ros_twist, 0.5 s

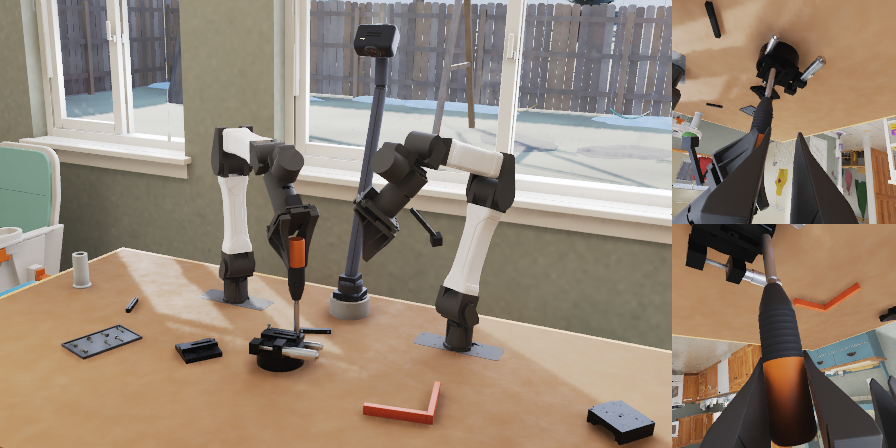R 291 -1 224, 43 56 -70, -79 62 1, 36. L 259 149 258, 25 -60 -76, 92 39 -1, 24. Camera 1555 667 728, -87 -40 -28, -42 91 2

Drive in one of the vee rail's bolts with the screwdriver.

right_twist: {linear: {x: 0.000, y: 0.000, z: -0.003}, angular: {x: 0.00, y: 0.00, z: 0.00}}
right_gripper: {position: 0.026}
left_twist: {linear: {x: 0.000, y: 0.000, z: 0.000}, angular: {x: 0.00, y: 0.00, z: 0.00}}
left_gripper: {position: 0.024}
